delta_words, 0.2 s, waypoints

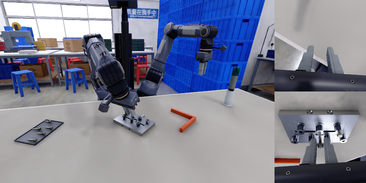R -26 301 529, 26 87 41, -85 0 53, 14. L 386 197 825, 0 100 -1, -72 -1 -69, 25. Base. Camera 369, 0 36 93, 100 0 0

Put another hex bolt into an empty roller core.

R left 2 down 1 near 3 tipaway 5 tipright 3 close 14 L right 0 tipaway 0 B500500500
